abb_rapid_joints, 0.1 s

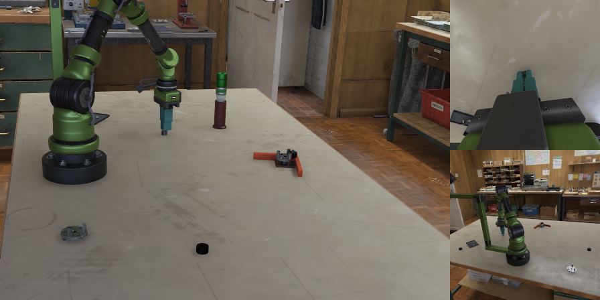R joints -50 33 -9 106 -6 48 10, 302 285 30, 0 0 -100, 25 -97 0, 7. Camera -49 -1558 633, 27 90 -34, 96 -27 5
MoveAbsJ [-50.4,32.8,-8.6,106.1,-5.9,48.4,10.4], vmax, fine, tool0;
g_MoveTo 6.6;

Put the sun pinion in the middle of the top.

MoveAbsJ [-50.2,31.5,-8.7,105.5,-6.9,50.5,9.3], vmax, fine, tool0;
g_MoveTo 0.0;
